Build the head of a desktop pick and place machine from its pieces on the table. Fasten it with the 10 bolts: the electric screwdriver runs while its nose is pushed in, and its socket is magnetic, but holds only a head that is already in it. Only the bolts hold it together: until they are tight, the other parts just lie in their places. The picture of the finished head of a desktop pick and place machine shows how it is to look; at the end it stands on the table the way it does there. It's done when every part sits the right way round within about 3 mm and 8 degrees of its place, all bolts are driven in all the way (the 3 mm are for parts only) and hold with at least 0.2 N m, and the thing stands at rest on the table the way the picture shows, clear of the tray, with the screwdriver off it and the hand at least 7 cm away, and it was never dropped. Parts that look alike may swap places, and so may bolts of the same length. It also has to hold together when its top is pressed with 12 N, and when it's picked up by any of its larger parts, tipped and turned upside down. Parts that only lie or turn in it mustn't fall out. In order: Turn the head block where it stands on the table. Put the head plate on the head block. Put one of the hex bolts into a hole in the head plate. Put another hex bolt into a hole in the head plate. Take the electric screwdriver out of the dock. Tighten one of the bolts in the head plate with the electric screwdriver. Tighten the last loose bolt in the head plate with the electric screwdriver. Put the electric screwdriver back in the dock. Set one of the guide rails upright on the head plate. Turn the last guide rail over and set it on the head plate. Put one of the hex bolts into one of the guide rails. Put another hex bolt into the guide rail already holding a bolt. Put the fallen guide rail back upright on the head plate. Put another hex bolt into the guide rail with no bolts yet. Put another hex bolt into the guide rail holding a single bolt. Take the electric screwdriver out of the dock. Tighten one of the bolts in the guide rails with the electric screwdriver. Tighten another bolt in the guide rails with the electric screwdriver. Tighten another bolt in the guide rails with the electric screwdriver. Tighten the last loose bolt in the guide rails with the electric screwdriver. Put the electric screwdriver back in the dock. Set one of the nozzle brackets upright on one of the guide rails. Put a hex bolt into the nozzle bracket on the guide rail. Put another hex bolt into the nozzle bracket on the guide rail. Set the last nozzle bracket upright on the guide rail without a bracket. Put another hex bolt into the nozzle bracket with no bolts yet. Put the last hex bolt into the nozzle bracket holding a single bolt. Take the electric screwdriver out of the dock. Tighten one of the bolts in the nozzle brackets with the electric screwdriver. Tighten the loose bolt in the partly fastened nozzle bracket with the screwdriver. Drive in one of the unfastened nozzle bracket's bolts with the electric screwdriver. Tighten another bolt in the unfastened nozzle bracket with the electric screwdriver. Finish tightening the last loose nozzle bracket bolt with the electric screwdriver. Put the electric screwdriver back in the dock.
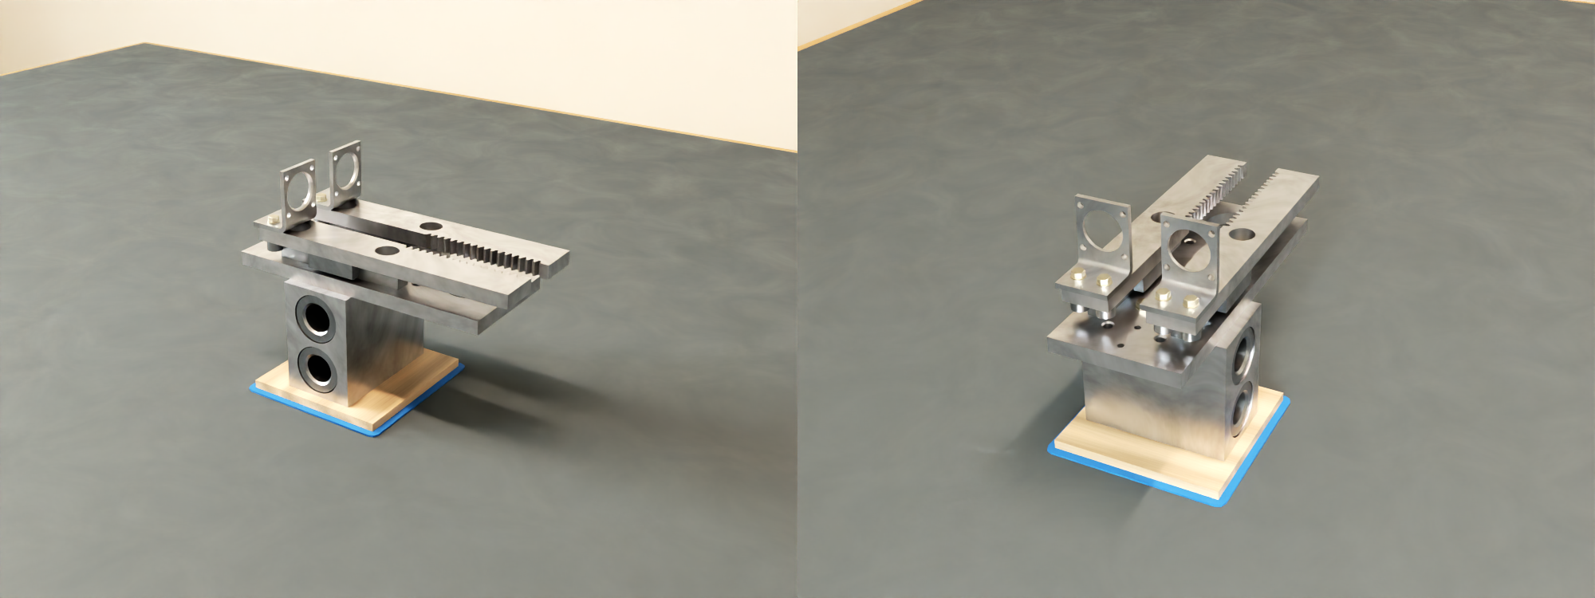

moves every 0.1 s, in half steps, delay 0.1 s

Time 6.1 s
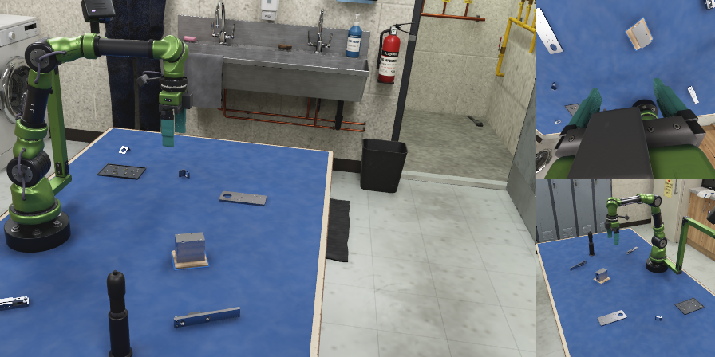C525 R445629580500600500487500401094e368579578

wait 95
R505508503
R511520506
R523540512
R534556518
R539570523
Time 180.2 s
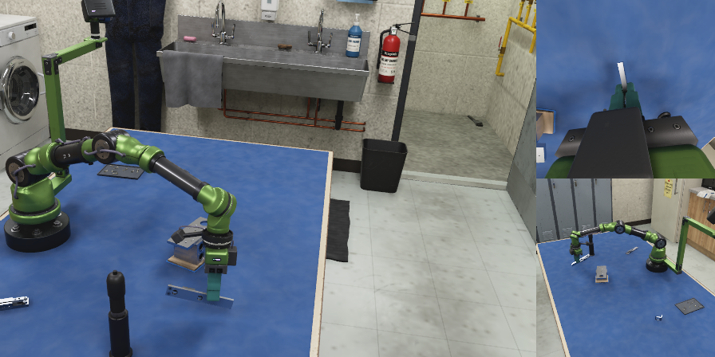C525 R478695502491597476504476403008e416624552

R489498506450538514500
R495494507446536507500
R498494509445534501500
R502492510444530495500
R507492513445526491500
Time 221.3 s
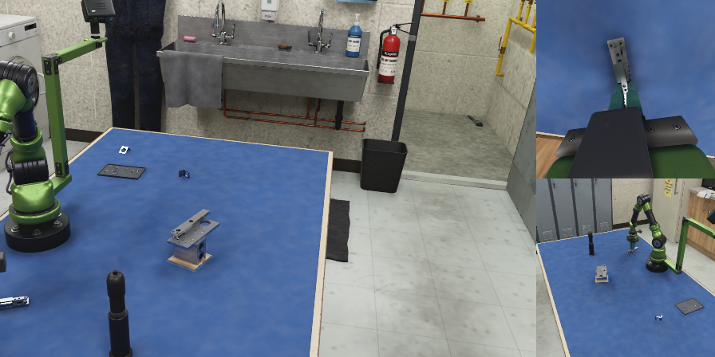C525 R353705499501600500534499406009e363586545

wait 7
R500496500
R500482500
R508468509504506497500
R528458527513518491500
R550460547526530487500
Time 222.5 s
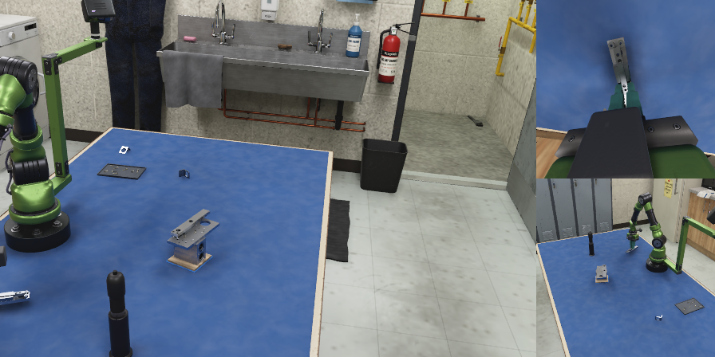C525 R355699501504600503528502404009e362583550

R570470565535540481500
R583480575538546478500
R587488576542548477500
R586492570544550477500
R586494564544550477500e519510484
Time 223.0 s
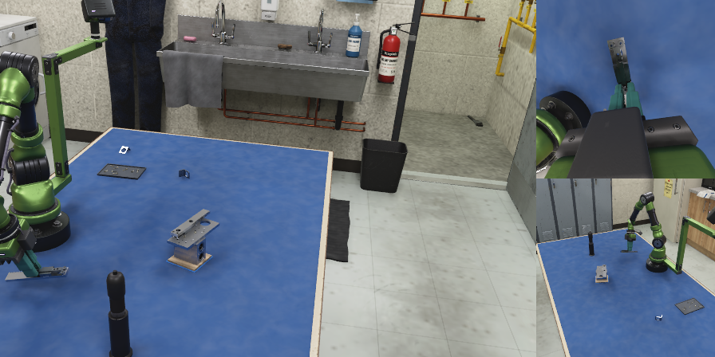C525 R376694520530590531491535407009e363582552

R587494556545550479500
R587496546545550481500
R583498538545550481500
R579500529545550481500
R576502521545550481500
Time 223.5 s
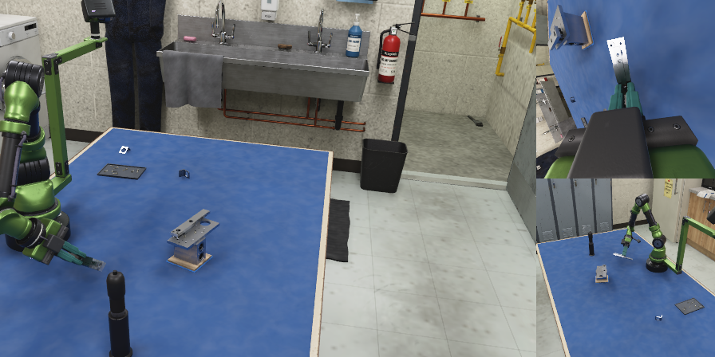C525 R397693532559569543466569436009e368586547

R571502516545550483500
R563508510542544483500
R548524505532534487500
R533538501521524492500
R516542501509512496500
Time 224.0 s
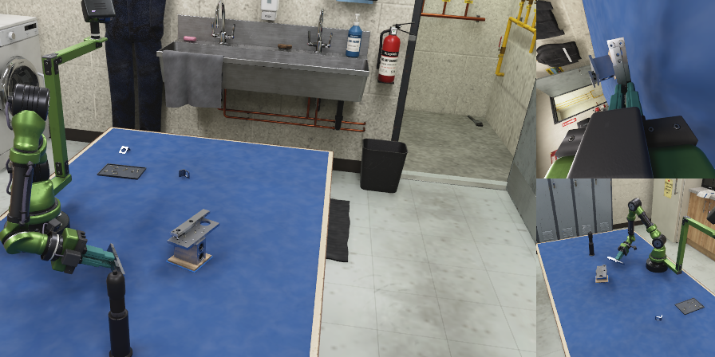C525 R414698535583543535461590482009e376598532

R504540501
R500528502
R500516502
R500508500
R500504500
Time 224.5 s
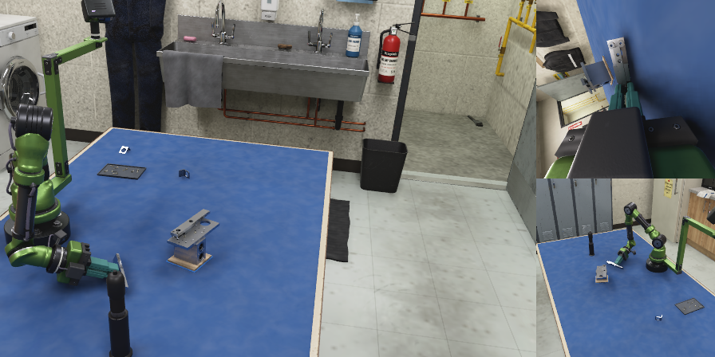C525 R415704535584542534461591484009e379604527

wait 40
R500504500500500502515
R500504500500500502503
hold
R498504500
R494502499
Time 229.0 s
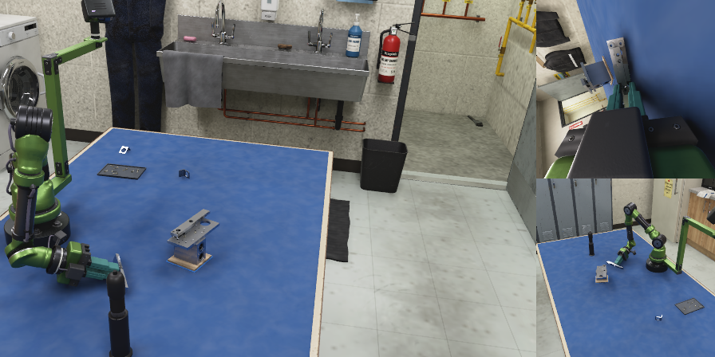C525 R415704535584541534462591484019e379604526

R487508497498500502500
R485500495
R485500495
R487500495
R484492493
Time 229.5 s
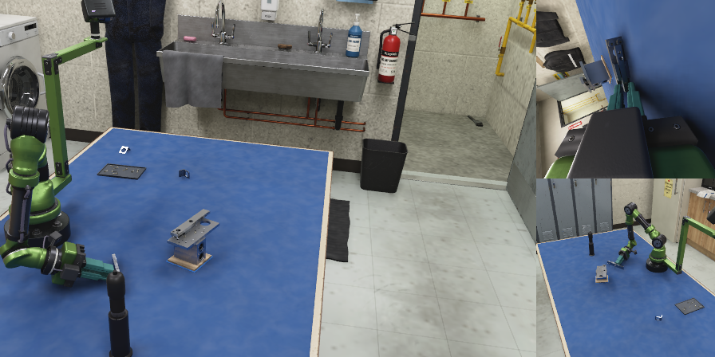C525 R411705534584542534461591484012e377604525

R478482494
R480464512508492509500
R483450538518480521500
R486452562523472532500
R486464574525466542516
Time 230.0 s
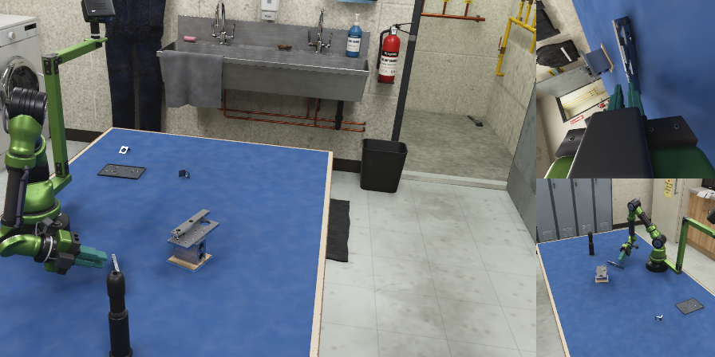C525 R407696539575547545453587487012e374597532

R482482571521464551500
R473498559512466557500
R472508542500472559500
R473514526488476560500
R479516506473482557500
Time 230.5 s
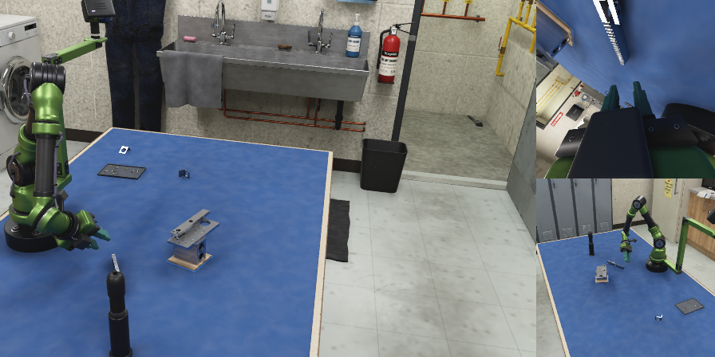C525 R400694555523572566418550473028e378586556

R485516489461488551500
R505510473449494539500
R527502460440500528500e484484564
R549492458439506512500
R563486461442510497500
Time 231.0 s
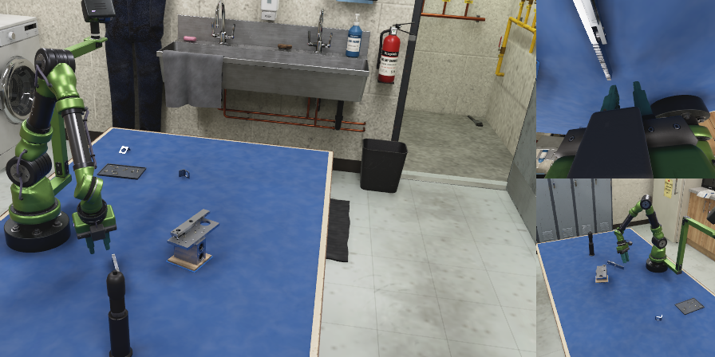C525 R402696548493595530410507457028e377582570

R557498470455510491500
R539516482469506490500
R519522492485504495500
R505518497
R500510498
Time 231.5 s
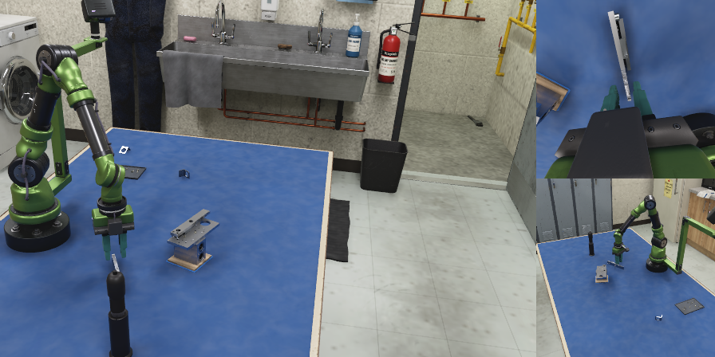C525 R413698542500600500407500462028e376582577

hold
hold
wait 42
R500502500
R500512498
R498522498
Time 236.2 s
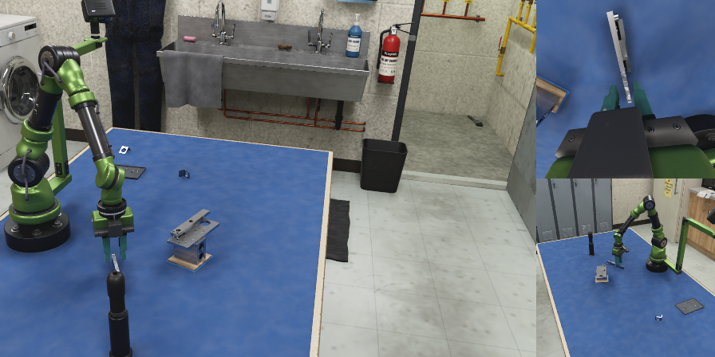C525 R413700542500600500407500462028e378582576

R498524498498498500500
R500520500
R502514498500500500500
R502508498
hold
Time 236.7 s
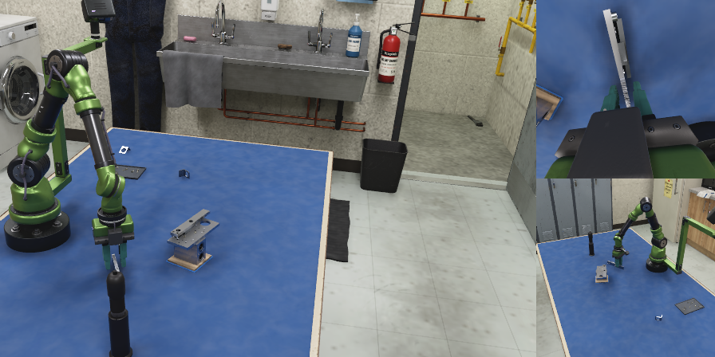C525 R413705542499600500408499462028e382584575

hold
R500500500500500500472
hold
hold
hold
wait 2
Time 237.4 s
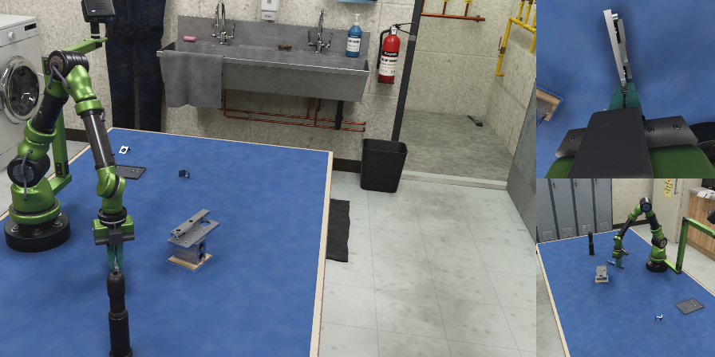C525 R413705542500600500408499462008e382584575

hold
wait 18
R500498500
R500484500
R498468500502498500500
R490454512515490501500
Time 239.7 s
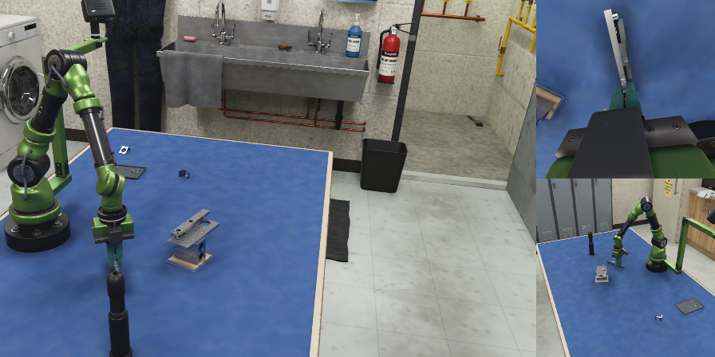C525 R413702542499600500408500461008e381584576

R485448526531482502500
R487458535544474495500
R494468540552470485500
R512472538551472471500
R531472531547476460500
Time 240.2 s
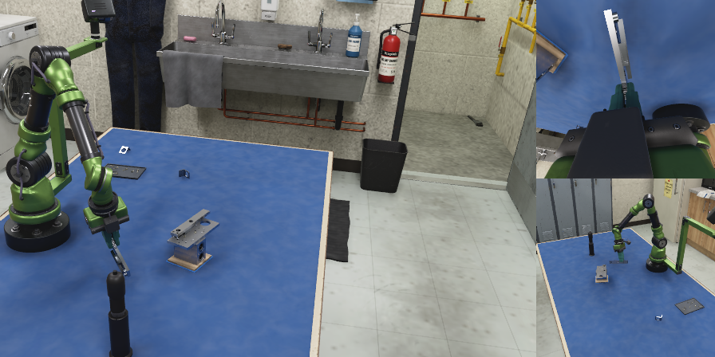C525 R411691551505592539421528446008e374581569

R542470516539482449500
R550474504531488443500
R553504489522494438500
R549536480514498440500
R535554481507500456500e555552430
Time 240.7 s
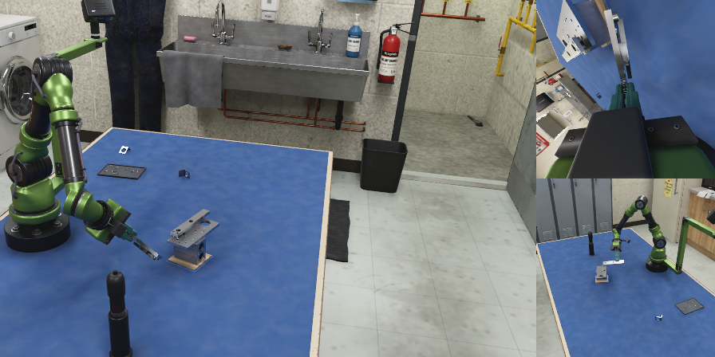C525 R422688552538568563451572451008e379585559

R520558488501502473500
R509554494500500488500
R502546498
R498530498
R498518500
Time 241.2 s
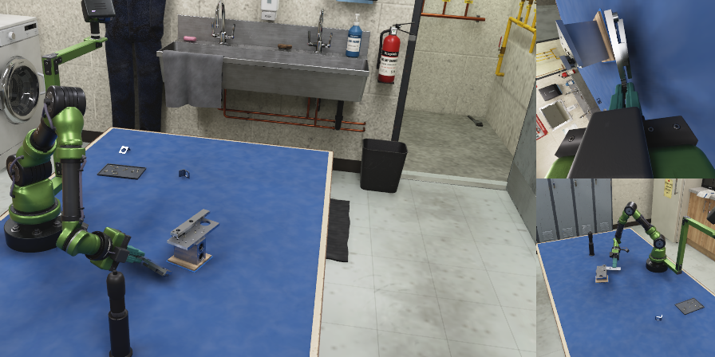C525 R426702549549559564464581453008e390597545

R500510500
R500506500
hold
hold
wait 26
R500502500500502500514
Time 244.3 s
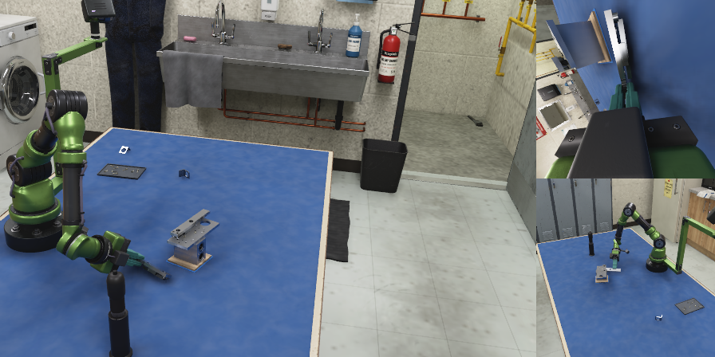C525 R426704549549559564465581453008e391599543

R500502500500502500505
hold
hold
hold
hold
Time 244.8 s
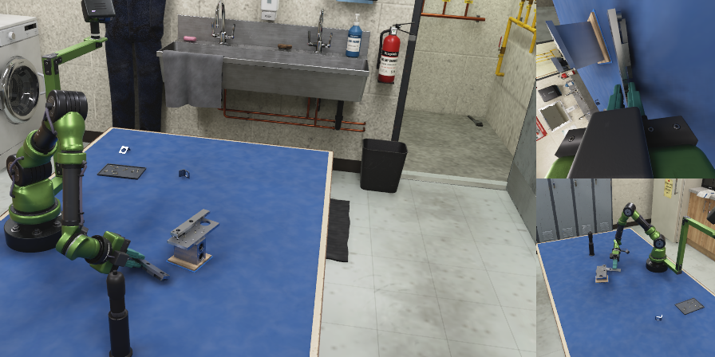C525 R426704549550559564464581454013e391599543

R497500496
R494500493
R492500491
R492500489
R492500489
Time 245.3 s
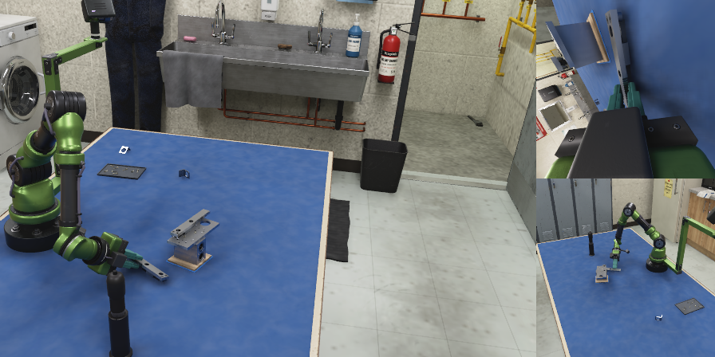C525 R425704548550559564464581453013e391599542

R491496487
R489490486
R485476489498496509500
R481458498496490519500
R479460508490486533500
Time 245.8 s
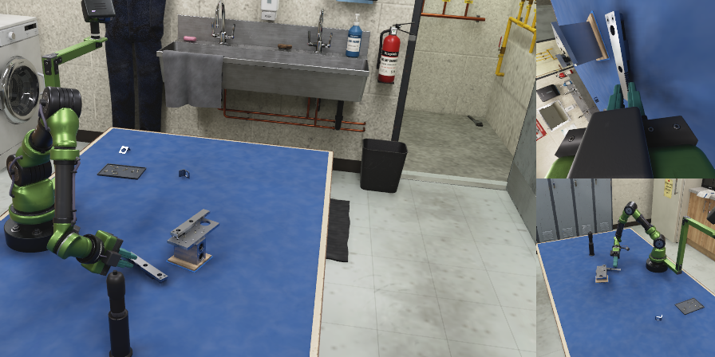C525 R422700545546562564462579452013e388597543

R479476517483482546520
R486494513474482552500
R496508501463486548500
R512512487453490540500
R528508478447496531500
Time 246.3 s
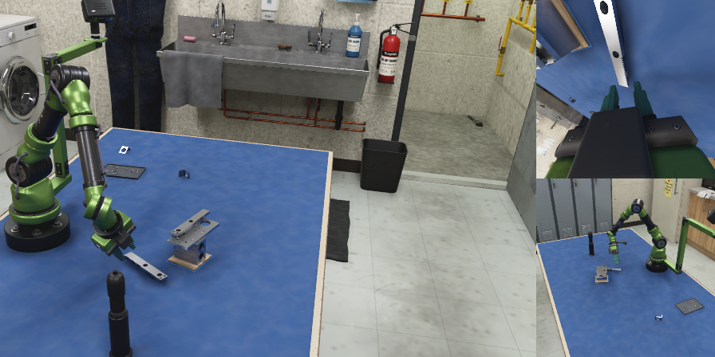C525 R419697546503589545443538428033e388589564

R548500474442502516500e511496573
R562490475444504503500
R560496482454504495500
R543516489470504494500
R522524496485502495500
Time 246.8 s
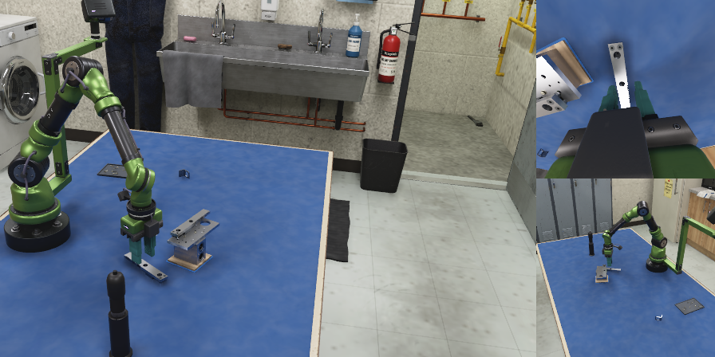C525 R433698540499600502439501421033e391589580

R508518500
hold
R498504502
hold
R500500500
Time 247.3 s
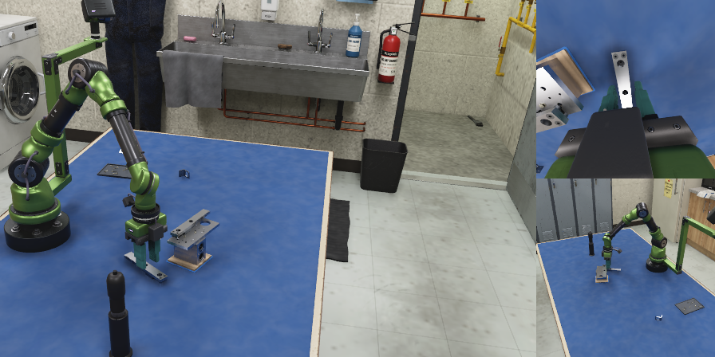C525 R434700541500600500439500421033e393590580

hold
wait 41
R500504502500502500500
R503508504500506502500
R500512502500508502500
R500516500500508500500
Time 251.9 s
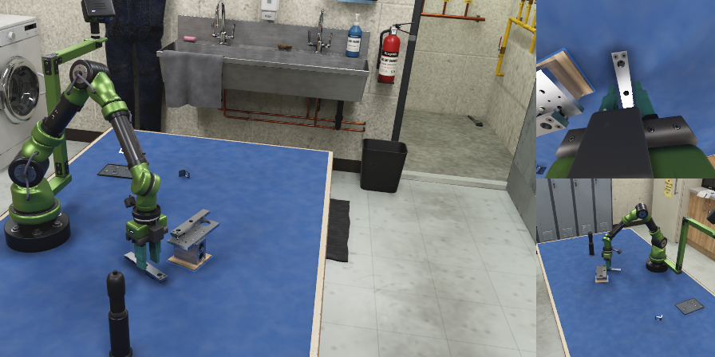C525 R434702541499600500437500423033e393591580

R500518500500506500500
R500516502
R500512502
R500508500
R500506500
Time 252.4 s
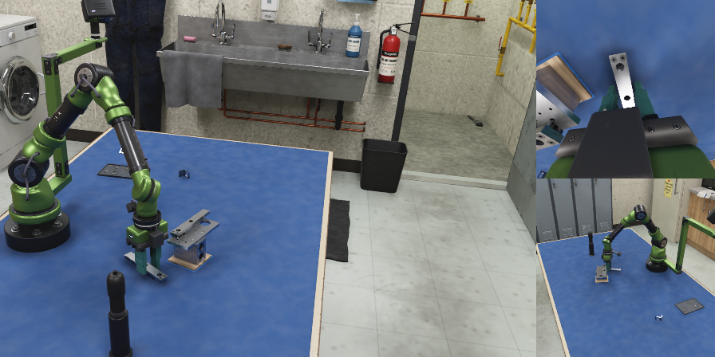C525 R434706541499600500434500425033e396593580

hold
R500500500
R500498500500500500467
hold
R500500500
hold
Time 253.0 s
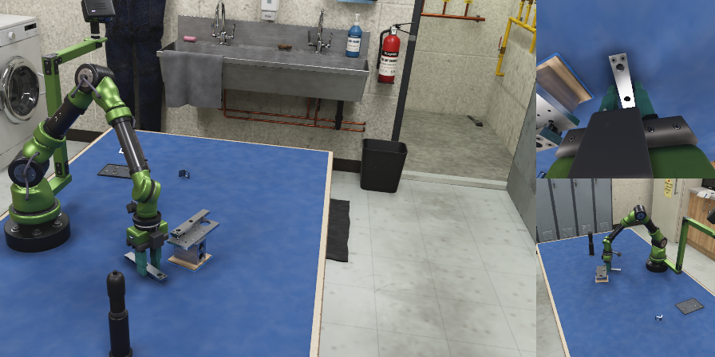C525 R434706541499600500434500425033e396593580

hold
hold
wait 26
R500498500
R500486500
R502468502
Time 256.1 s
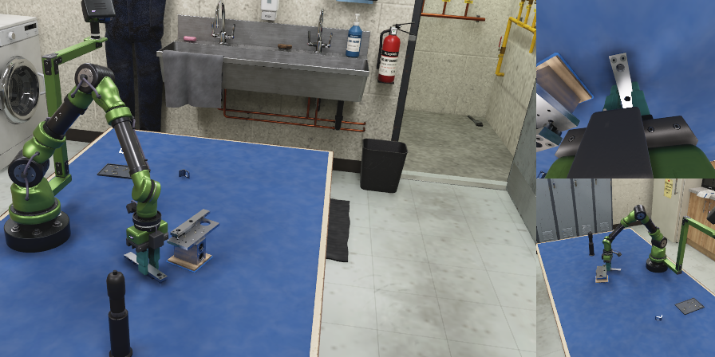C525 R434705541499600500434500425023e396592580

R509446504500506500500
R514428507500512500500
R518420511500520500500
R522418516500530500500
R527420523502540500500
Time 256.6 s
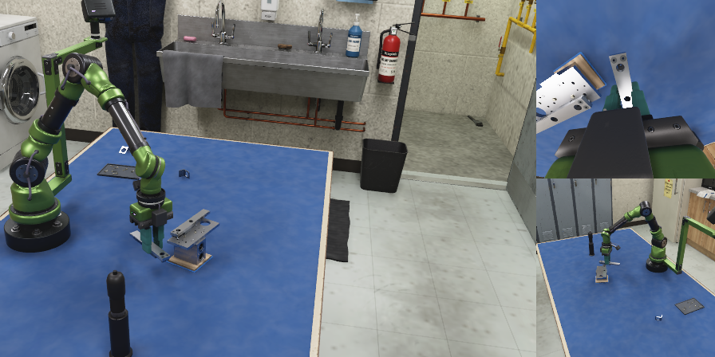C525 R438686544500600500423500436023e386586584

R534428528502548502500
R541454532500554502500
R544480538500560500500e524518536
R543494540500562500500
R542498538500562500500
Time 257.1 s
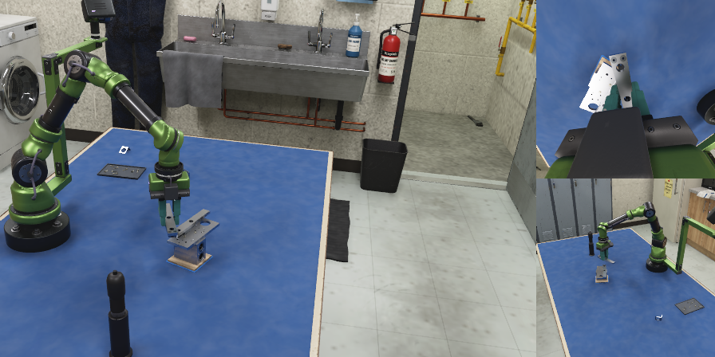C525 R449675553499600501402499483023e389589592

R538498537498562500500
R534498538498562500500
R532500536500558498500
R527506531500552498500
R517520523500536500500
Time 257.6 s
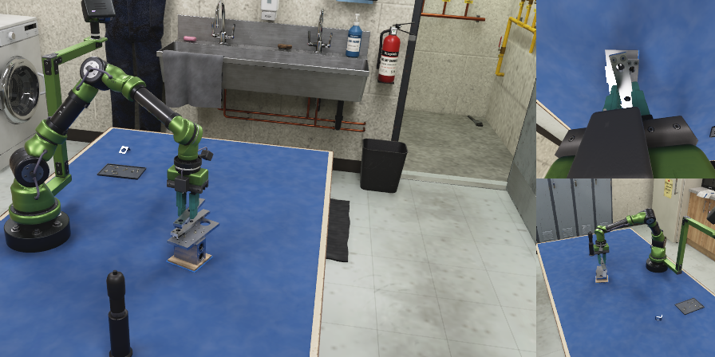C525 R457675562500600500406500533023e393594599

R511530514500520500500
R506524507500510498500
R502514502
R500506500500500500500
hold
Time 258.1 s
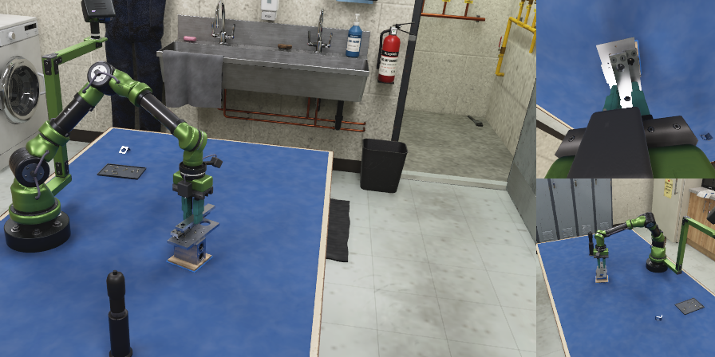C525 R459681565500600500411500546023e396598603

R500498500
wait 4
Re498494490
Re492484473
Re488478462
Re488478460
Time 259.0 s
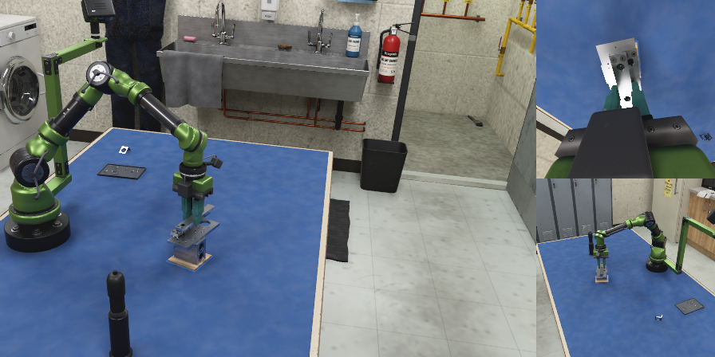C525 R459681565500600500411500546023e395595598

Re490480459
Re490482461
Re492486461
Re492488463
hold
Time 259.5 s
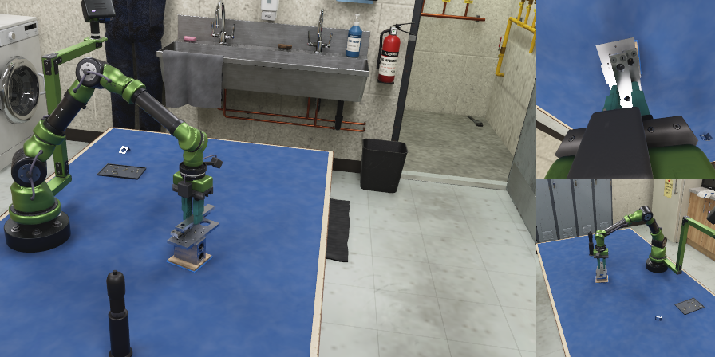C525 R459681565500600500411500546023e393591588

hold
hold
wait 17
R502500500
R509502494
R518506490
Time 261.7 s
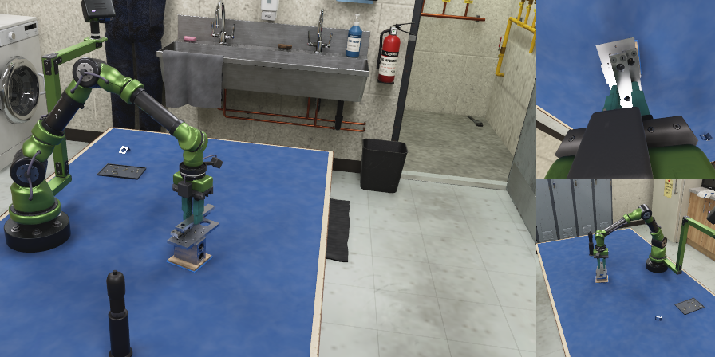C525 R460681565500600500411500546023e393591587

R524510489
R525514491
R517516493
R505514497
R500510500
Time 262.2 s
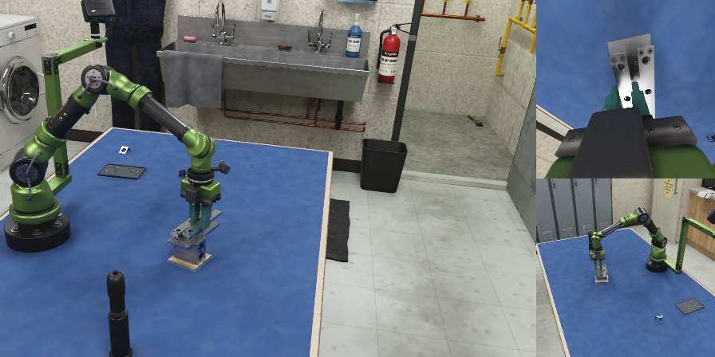C525 R465684562500600500411500546023e398595586

R500506500
R502504500
hold
hold
R500500500
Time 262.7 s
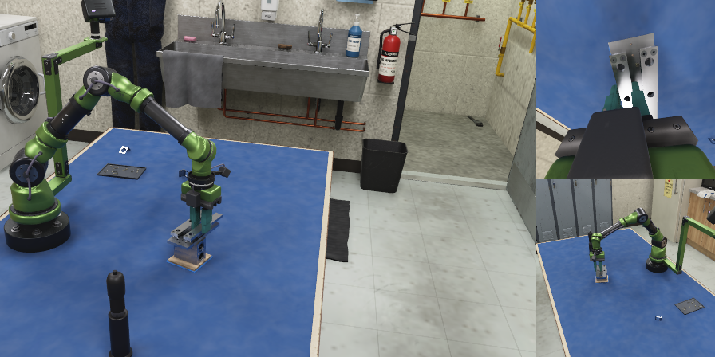C525 R465686562500600500411500546023e399595586

R498500500
R498502498
hold
R497502496
R498502498
R500504498
R500504500
R500504500498500500500
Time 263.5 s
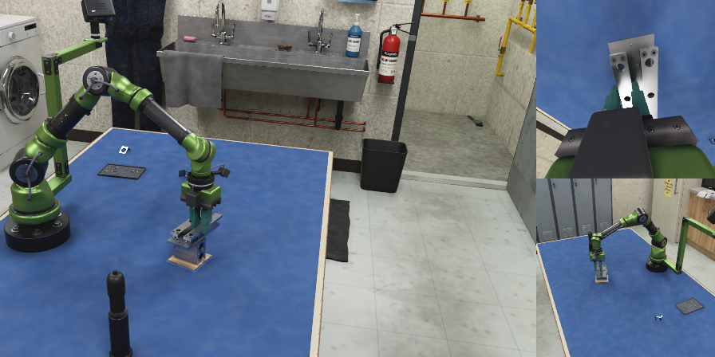C525 R465686562500600500411500546023e399595586

R498504500
hold
hold
hold
hold
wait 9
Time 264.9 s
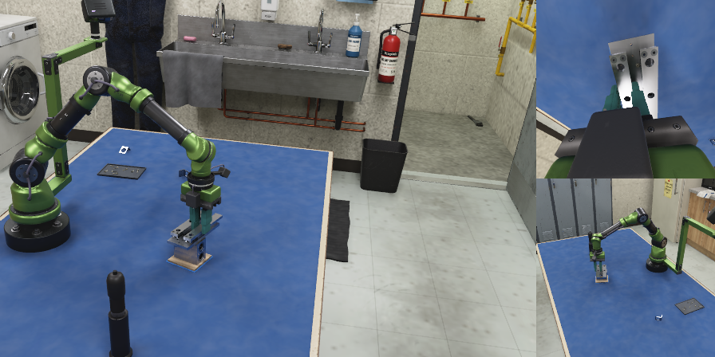C525 R465686562501600500411501546023e399595586

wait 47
R498502500
R498502500500500502515
R498502500500500502505
hold
hold
hold
hold
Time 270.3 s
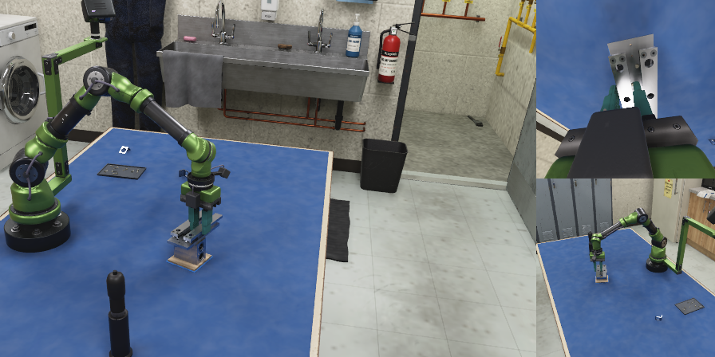C525 R465687562500600500411500546028e399595586

R502496500
R502486500
R502472502500498500500
R502454510500492500500
R499452525498482502500
R497476558499462504500
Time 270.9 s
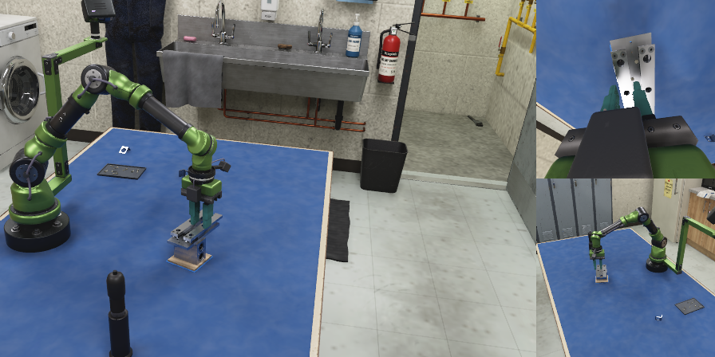C525 R465681563500600500410500544028e397594586

R497502586499444506494
R491516598498438509500
R487520598498438509500
R485522599500438508505
R485520597500438508500
